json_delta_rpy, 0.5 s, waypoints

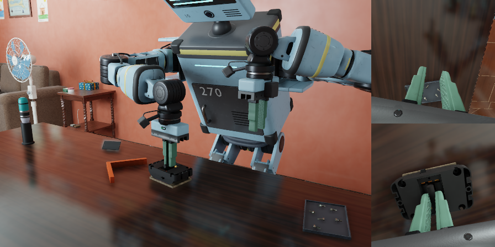R 485 29 58, 0 -1 -100, -16 -99 1, 9. L 449 281 197, 0 0 -100, -99 16 0, 24. Base. Camera 1237 604 414, -80 -55 -25, -57 82 -1

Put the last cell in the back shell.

{"right": {"position": {"x": 0.4, "y": 0.4, "z": -9.3}, "rotation": {"roll": 0.1, "pitch": 0.1, "yaw": -0.2}, "grip": 0.00}, "left": {"position": {"x": -0.1, "y": -0.2, "z": 0.1}}}
